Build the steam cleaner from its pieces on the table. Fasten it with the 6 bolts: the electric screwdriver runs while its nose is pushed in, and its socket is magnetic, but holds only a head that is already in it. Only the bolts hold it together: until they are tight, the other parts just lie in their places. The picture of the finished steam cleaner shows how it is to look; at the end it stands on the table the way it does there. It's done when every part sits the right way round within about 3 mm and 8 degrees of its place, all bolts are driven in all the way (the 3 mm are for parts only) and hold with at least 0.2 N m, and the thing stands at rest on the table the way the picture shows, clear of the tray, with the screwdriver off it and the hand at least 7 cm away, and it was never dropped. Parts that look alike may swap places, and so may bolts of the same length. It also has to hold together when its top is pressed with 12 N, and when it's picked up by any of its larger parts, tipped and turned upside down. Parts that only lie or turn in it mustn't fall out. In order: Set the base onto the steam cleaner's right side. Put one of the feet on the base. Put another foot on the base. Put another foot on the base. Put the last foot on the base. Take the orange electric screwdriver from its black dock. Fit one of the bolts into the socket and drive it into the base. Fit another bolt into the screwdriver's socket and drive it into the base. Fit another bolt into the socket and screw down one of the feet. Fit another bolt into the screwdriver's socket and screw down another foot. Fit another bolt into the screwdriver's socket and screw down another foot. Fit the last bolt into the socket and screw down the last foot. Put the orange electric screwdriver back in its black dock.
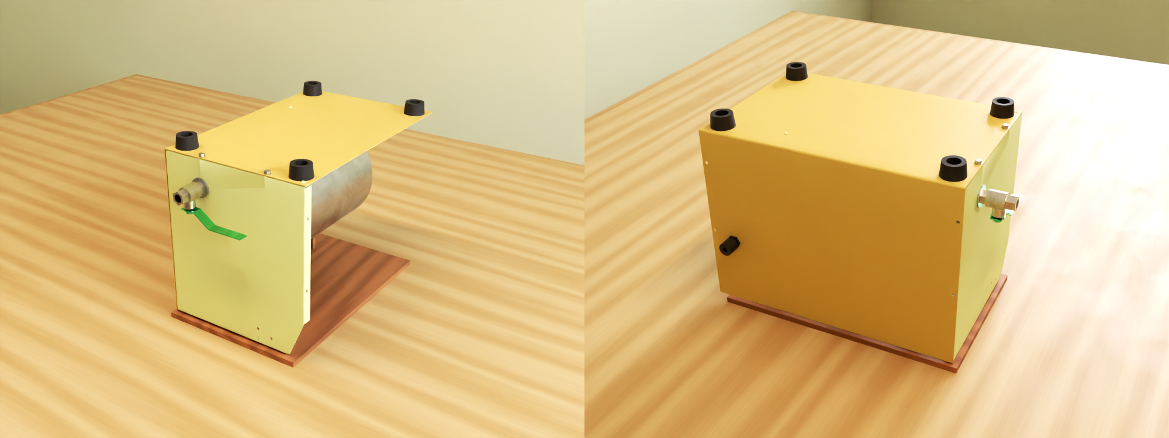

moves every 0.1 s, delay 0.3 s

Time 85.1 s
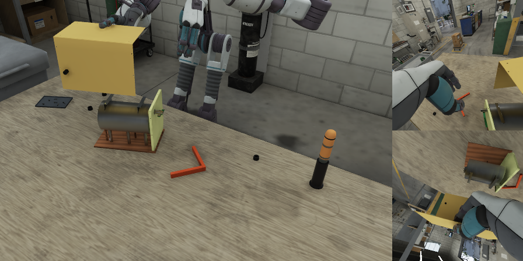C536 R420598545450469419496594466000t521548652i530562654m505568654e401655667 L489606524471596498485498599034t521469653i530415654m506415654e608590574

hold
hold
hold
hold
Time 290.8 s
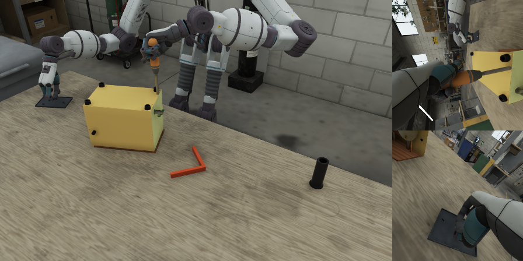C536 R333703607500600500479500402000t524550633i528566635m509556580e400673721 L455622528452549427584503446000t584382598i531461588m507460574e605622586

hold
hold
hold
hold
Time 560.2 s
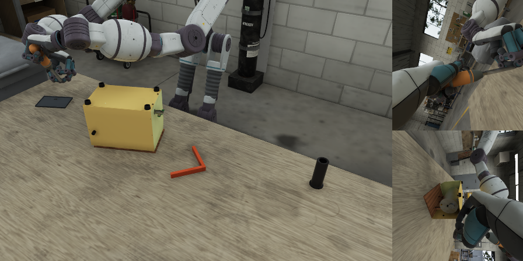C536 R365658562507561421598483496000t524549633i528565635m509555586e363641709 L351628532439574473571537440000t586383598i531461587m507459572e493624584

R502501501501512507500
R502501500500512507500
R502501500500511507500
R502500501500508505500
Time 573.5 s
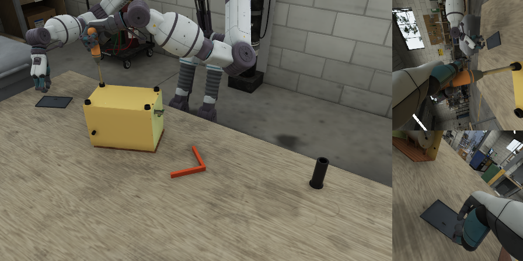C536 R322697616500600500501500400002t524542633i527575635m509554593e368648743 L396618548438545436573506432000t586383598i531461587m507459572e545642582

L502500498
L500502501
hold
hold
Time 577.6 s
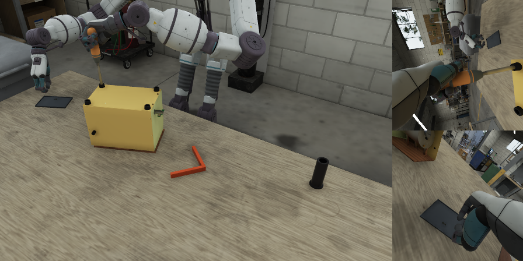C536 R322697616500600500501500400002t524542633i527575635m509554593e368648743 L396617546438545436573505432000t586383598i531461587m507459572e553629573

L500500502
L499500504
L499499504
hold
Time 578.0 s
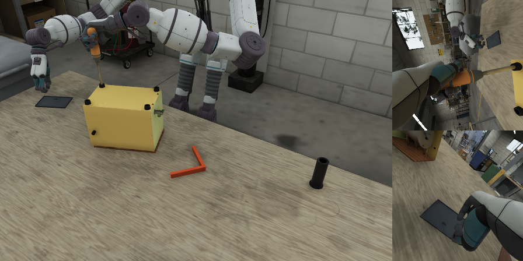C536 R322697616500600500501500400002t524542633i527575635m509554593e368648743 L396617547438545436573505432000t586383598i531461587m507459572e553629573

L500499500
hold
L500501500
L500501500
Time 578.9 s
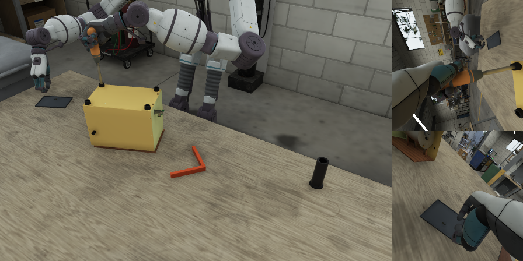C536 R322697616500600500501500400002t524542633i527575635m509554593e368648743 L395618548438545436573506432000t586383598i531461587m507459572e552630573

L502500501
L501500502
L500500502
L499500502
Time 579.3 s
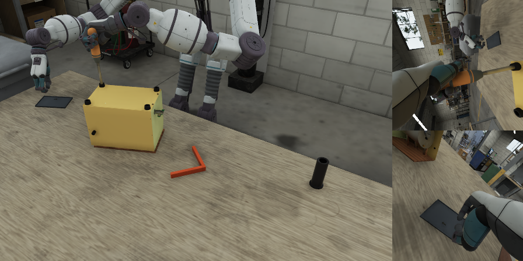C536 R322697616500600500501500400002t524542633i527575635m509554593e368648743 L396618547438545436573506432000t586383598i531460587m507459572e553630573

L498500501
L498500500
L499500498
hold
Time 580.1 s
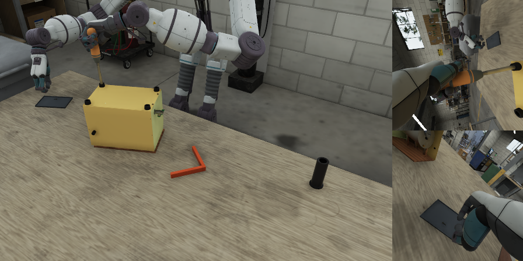C536 R322697616500600500501500400002t524542633i527575635m509554593e368648743 L395618547438545436573505432000t586383598i531461587m507459572e552629573

L502500503
L500500503
L498500503
hold
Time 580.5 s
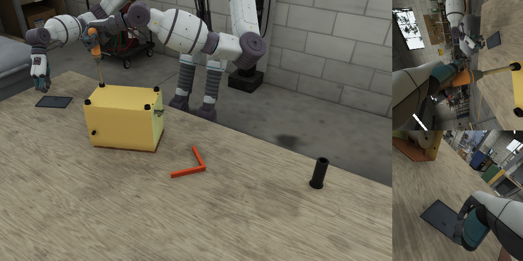C536 R322697616500600500501500400002t524542633i527575635m509554593e368648743 L396618548437545436573506432000t586383598i531460587m507459572e553630573

L499501501
L499500501
L500500501
hold
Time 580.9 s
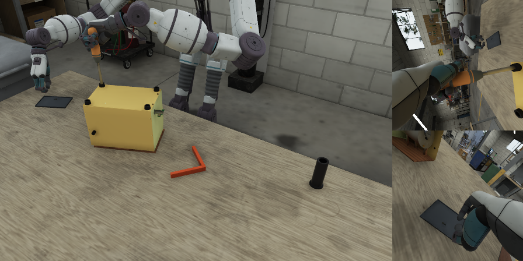C536 R322697616500600500501500400002t524542633i527575635m509554593e368648743 L396618548438545436573505432000t586383598i531461587m507459572e553630573

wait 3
Le509480489
hold
hold
L500500501
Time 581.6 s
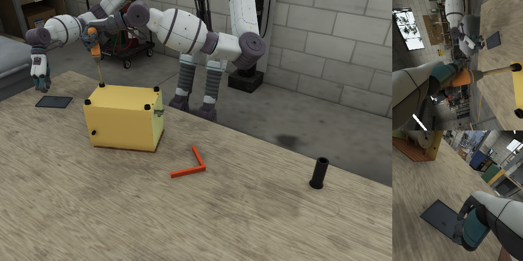C536 R322697616500600500501500400002t524542633i527575635m509554593e368648743 L396618548438545436573505432000t586383598i531461587m507459572e553630573

hold
hold
L500499501
hold
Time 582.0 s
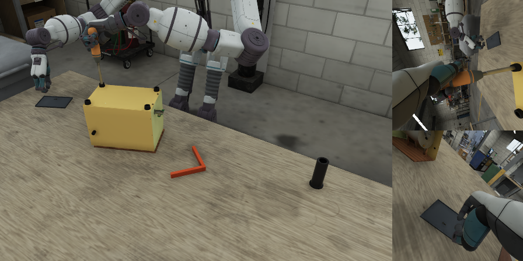C536 R322697616500600500501500400002t524542633i527575635m509554593e368648743 L396618548438545436573505432000t586383598i531461587m507459572e555625570

hold
L500499500
L500501499
L500502498
L500504498
L499504498
L499503498
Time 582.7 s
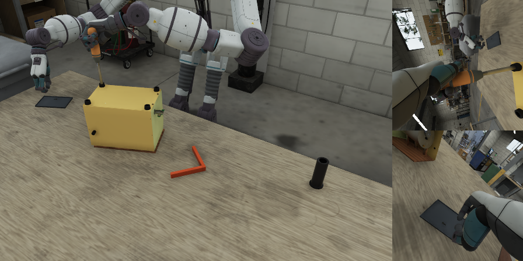C536 R322697616500600500501500400002t524542633i527575635m509554593e368647743 L395618548437545436573505432000t586383598i531461587m507459572e555625570

L499503498
L499504499
hold
L499504499
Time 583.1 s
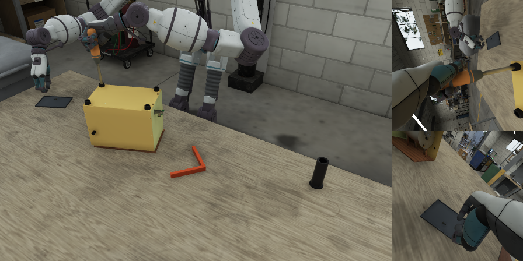C536 R322697616500600500501500400002t524542633i527575635m509554593e368648743 L395618547438546436573505432000t586383598i531461587m507459572e554624570

hold
hold
hold
hold
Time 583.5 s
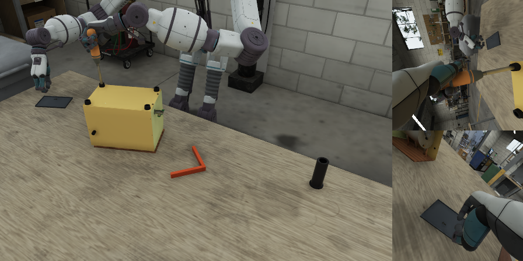C536 R322697616500600500501500400002t524542633i527575635m509554593e368648743 L395619547438546437573505432000t586383598i531461587m507459572e554624570

hold
Le504499499
hold
L500504499
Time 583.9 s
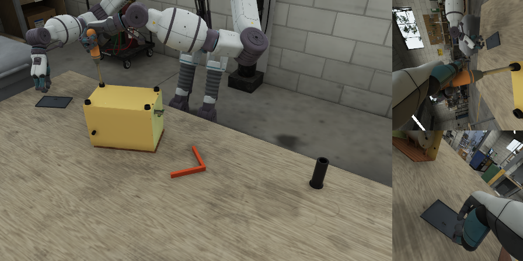C536 R322697616500600500501500400002t524542633i527575635m509554593e368648743 L395619547438546437573505432000t586383598i531461587m507459572e554624570

hold
hold
hold
L500504499
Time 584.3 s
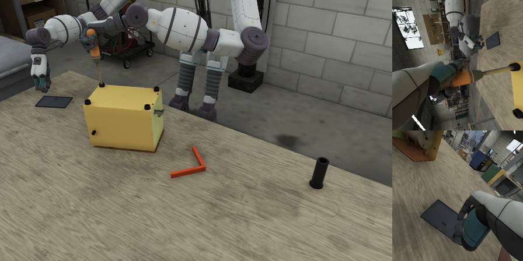C536 R322697616500600500501500400002t524542633i527575635m509554593e368648743 L395619547438546437573505432000t586383598i531461587m507459572e554623569

hold
L500504500
L499505500
hold
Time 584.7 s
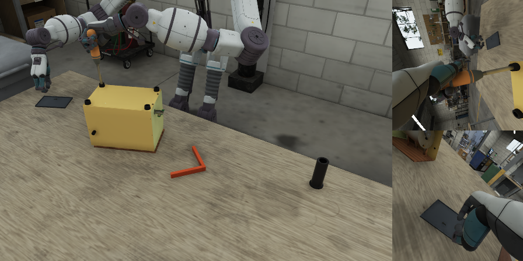C536 R322697616500600500501500400002t524542633i527575635m509554593e368648743 L395619547438546437573506432000t586383598i531461587m507459572e554623569

hold
R502506499500501500500
R505513499500502500500e508508500 L500504499
R508521499500502500500
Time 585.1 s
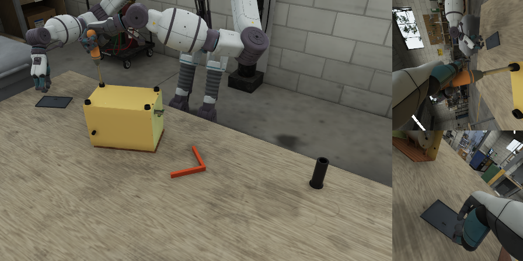C536 R322697616500600500501500400002t524542633i527575635m509554593e368648743 L395620547438546437573505432000t586383598i531461587m507459572e554624569

R510526499500503500500 L500505499
R508524499
R505517499
R500508499
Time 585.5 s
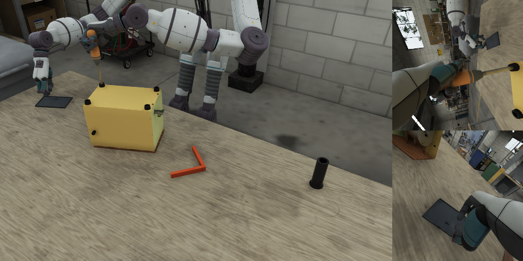C536 R325702615501600500498500400002t524542633i527575635m509554593e370650743 L395620547438546437573505432000t586383598i531461587m507459572e554623570

R500506499
R500503498
R500503496
R500503494t500499501 L499505499
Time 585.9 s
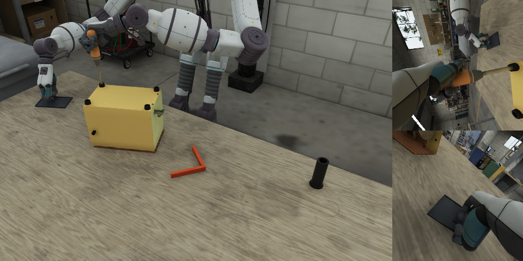C536 R327709615500600500496500400002t524542633i527575635m509554593e373653743 L395620547438546437573506432000t586383598i531461587m507459572e554624570

R501502493 L499506499
R502501493i500500501
R502501494
R501501495
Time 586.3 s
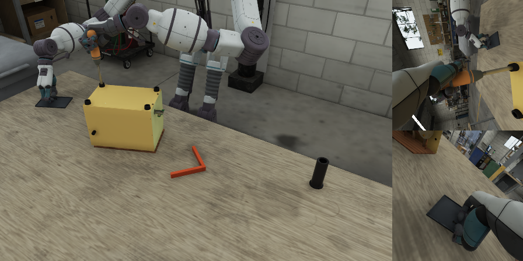C536 R327710614500600500496500400002t524542633i527575635m509554593e373653741 L395620547438546437573506432000t586383598i531461587m507459572e555624570

hold
R500497499i499502501
R500491500
R499488500
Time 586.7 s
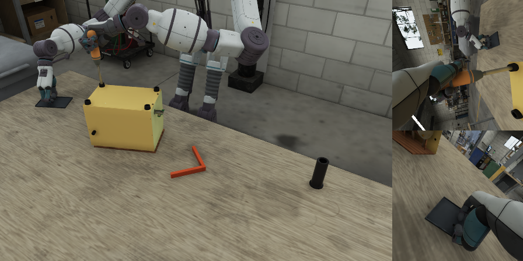C536 R328710611500600500496500400002t524541633i527574635m509554593e373654739 L395620547438546436574505432000t585383598i531461586m507460571e554624570

R499490500
R499494501
Ri500499500
hold
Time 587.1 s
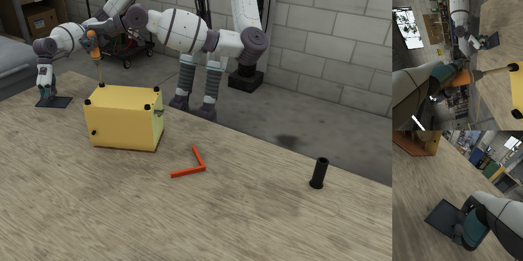C536 R328707611500600500496500400003t524541633i526575636m509554593e373653740 L395620547438546437573505432000t585383598i531461587m507459572e554624570

R500501499 L500506499
Rt500501500 L500505499
hold
hold
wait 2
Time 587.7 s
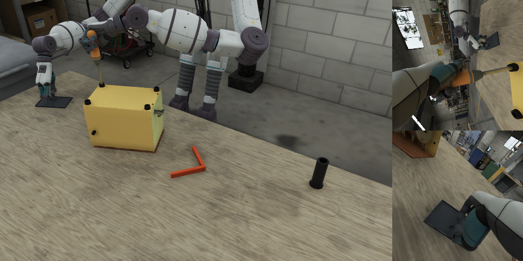C536 R328705612500600500496500400002t524542633i527575636m509554593e372653740 L395620547438546437573506432000t585383598i531461587m507459572e555624570

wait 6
L500504500
L500503500
L500501500
L501499501
L501497501
L501493501
L501487501
L501480501
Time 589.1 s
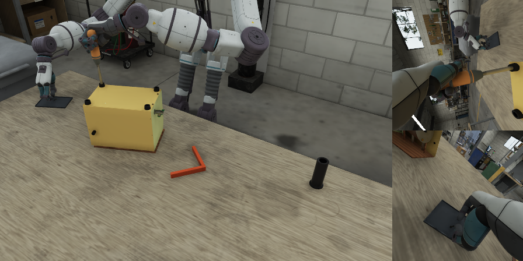C536 R327705611500600500496500400002t524542633i527575636m509554593e372653740 L395619547438546437573505432000t585383598i531461587m507459572e555624570

L501482501
L501488501
hold
hold
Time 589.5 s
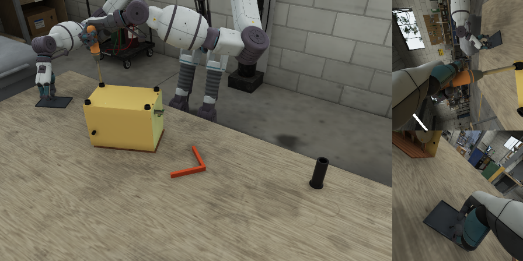C536 R327705611500600500496500400002t524542633i527575636m509554593e372653740 L395614548437545436573506432000t586383598i531461587m507459572e555622569

hold
hold
hold
hold
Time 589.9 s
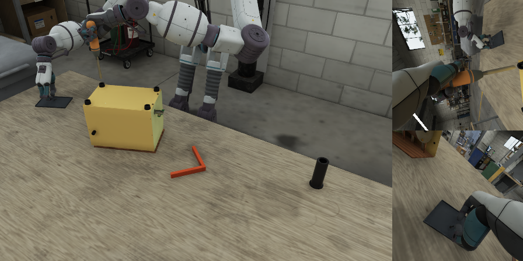C536 R327705611500600500496500400002t524542633i527575636m509554593e372653740 L396612548438545436573505432000t586383598i531461587m507459572e554621568

hold
R500495500t500498500i500502500
R501485500
R501481501501507500500
R501488504503519500500
R503496506505527500500e514513502
R504499506504530501500
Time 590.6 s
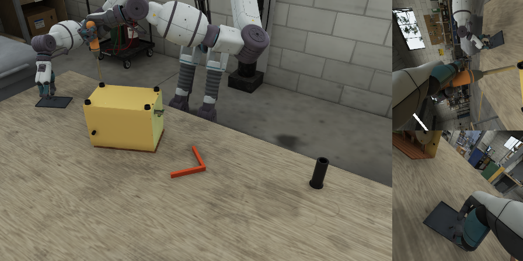C536 R328702611500600500496500400004t524541633i527576636m509554593e371652740 L396612548438545436573506432000t586383598i531461587m507459572e554621568

R504499505503531501500 L500499500
R503500505502532501500
R503500505501532502500
R503500505501531502500
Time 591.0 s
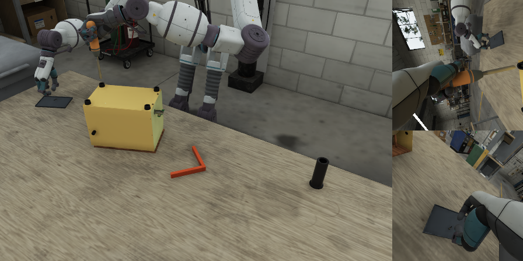C536 R328699614502600505462505408005t524540633i527577636m509554593e376656741 L396612548437545436573506432000t586383598i531461587m507459572e554621568

R504499504501531501500
R504500504500532501500
R503500504500532502500
R503500504500531503500
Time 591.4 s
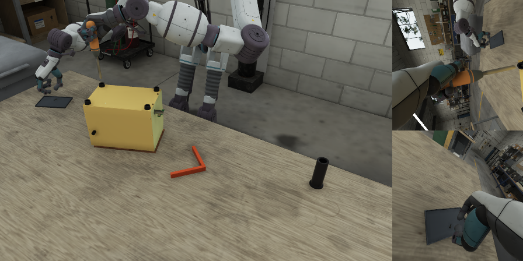C536 R329698616503600505424506435005t524540633i527577636m509554593e386664737 L395612548438545436573505432000t586383598i531461587m507459572e554621568

R503500504500531503500
R504500504500531503500
R504500503501528503500
R503500502501521502500
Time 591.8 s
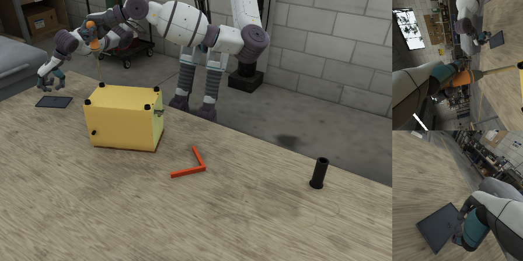C536 R331698617504600501403504477005t524540633i527577636m509554593e397672727 L396612548438545436573505432000t586383598i531461587m507459572e554621568

R502500501501513502500
hold
hold
hold
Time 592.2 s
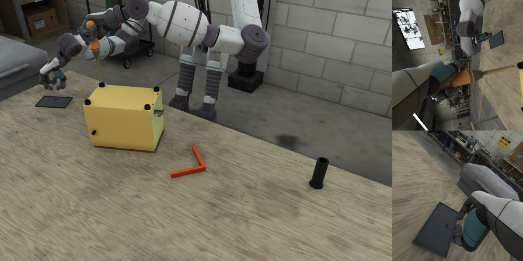C536 R332698619501600499401501517005t524540633i527577636m509554593e405675716 L396612548438545436573506432000t586383598i531461587m507459572e554621568

hold
hold
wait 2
R500500501
hold
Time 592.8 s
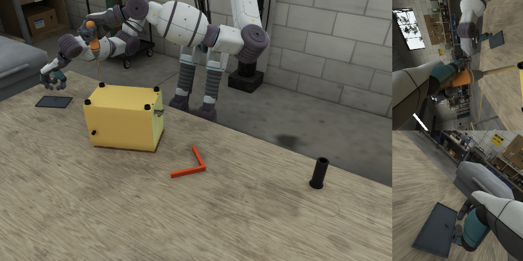C536 R332698619500600500402500521005t524540633i527577636m509554593e406676714 L395612548438545436573506432000t586383598i531461587m507459572e554621568

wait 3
R500502499500501500500
R499508495500503500500e499499495
R498515492500505499500
R498522489500507499500
R499525489500507500500
R500520493500505501500
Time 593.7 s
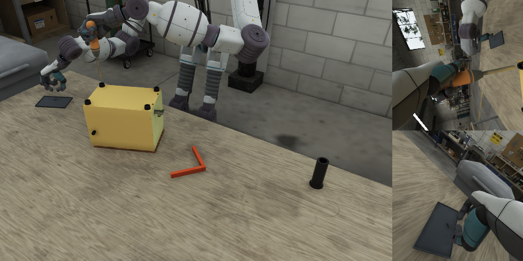C536 R331700618500600500403500524005t524540633i527577636m509554593e406675713 L396612548438545436573505432000t586383598i531461587m507459572e554621568

R500513498
R500507501
R500505501
hold
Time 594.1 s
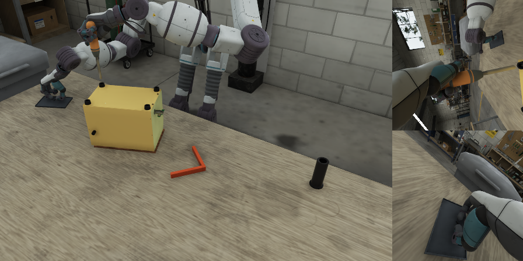C536 R331709614501600500405501532005t524540633i527577636m509554593e408676707 L395612548438545436573506432000t586383598i531461587m507459572e554621568

hold
hold
hold
Ri499502502
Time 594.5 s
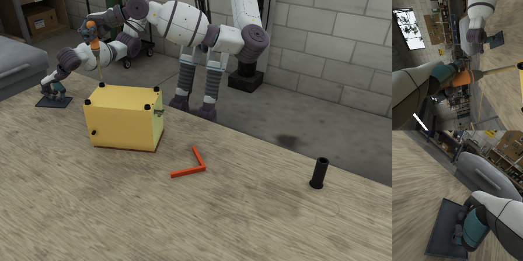C536 R331710614500600499405500532004t524540633i527576634m509554593e409676707 L396612548437545436573506432000t586383598i531461587m507459572e554621568

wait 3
Rt501500501
Ri499503503
hold
R501503501t500501500i499501502
Rt500504500i500497501
Rt500505500i501496501
R501501501i500496501
R501500500t500503500i500496501
R500504500t500503500i500496501
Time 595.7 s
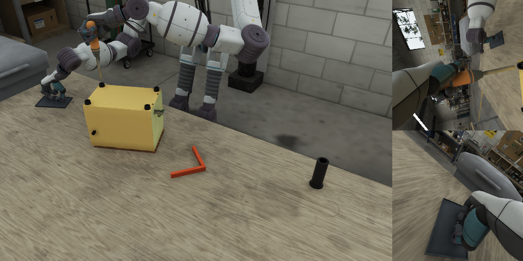C536 R331710614499600499405500532002t524542633i527575635m509554593e409676707 L396612548438545436573506432000t586383598i531461587m507459572e554621568

R500504500t500504500i501495500
R501501500t500504500i500496501
R501503500t500501500i500500501
Rt500502498i500499499m500500499
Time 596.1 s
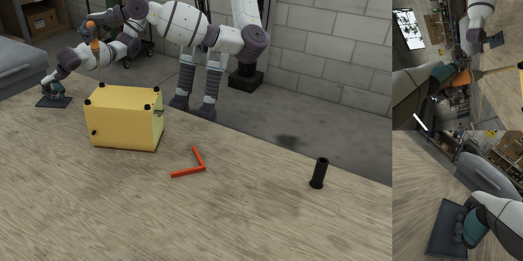C536 R331710614500600499405500532000t524547633i527569635m509554593e409676707 L396611548438545436573506432000t586383598i531461587m507459572e554621568

Rt500503498i500498499m500500496
hold
Rm500500496
R501501501m500500496
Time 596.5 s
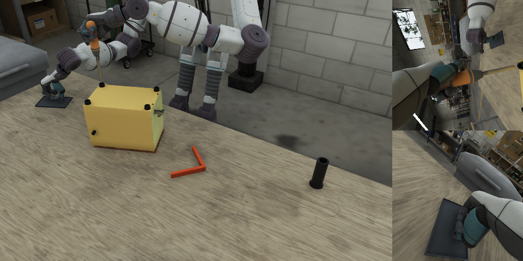C536 R331710614500600499405500532000t524549633i528566635m509554593e409676707 L396611548437545436573506432000t586383598i531461587m507459572e554621568

R501499501m500500496
R500494501m500500497
R500490500
R500486500t501503498i501497498m500500498
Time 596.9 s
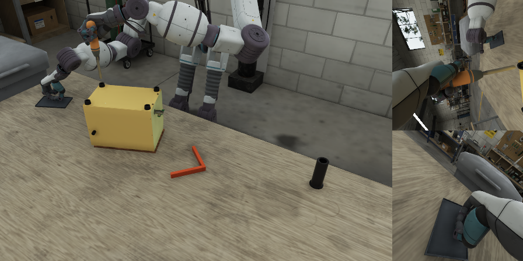C536 R331710614500600500405500532000t524549633i528566635m509554587e409676707 L396612548438545436573506432000t586383598i531461587m507459572e554621568

R500486500t501504498i501496498m500501497
R500490500
Rt501505498m500501497
R500500501m500500497
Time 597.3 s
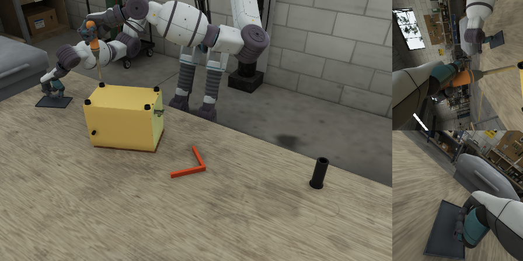C536 R331706614500600500405500532000t524549633i528566635m509555584e408676707 L395611548437545436573506432000t586383598i531461587m507459572e554621568

hold
hold
R500500500i501495498
hold
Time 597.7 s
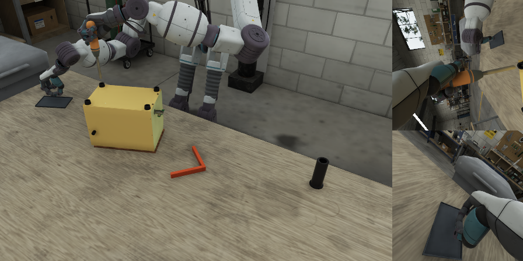C536 R331703614500600500405500532000t524550633i528566635m509556580e408675706 L395612548438545436573506432000t586383598i531461587m507459572e554621568

hold
hold
hold
hold
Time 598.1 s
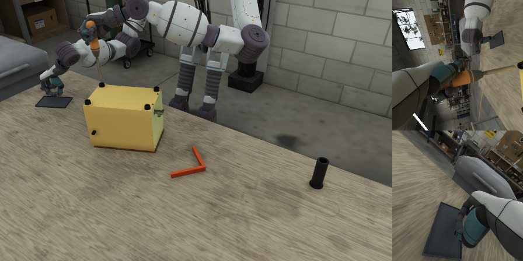C536 R331703614500600500405500532000t524549633i528565635m509556579e408675706 L396612548438545436573506432000t586383598i531461587m507459572e554621568

Rm500501499
hold
R500499500 L499500500
R500491499500498499500e494497501 L492502497503500499500
R501483498501496498500i500496497 L483506493507501499500
R502483495502486495500 L471509489511501499500
R505490491504475491500 L462513485513501499500
R505491488505470489500 L458514485514501499500
R506490487505469488500 L458514485515501499500
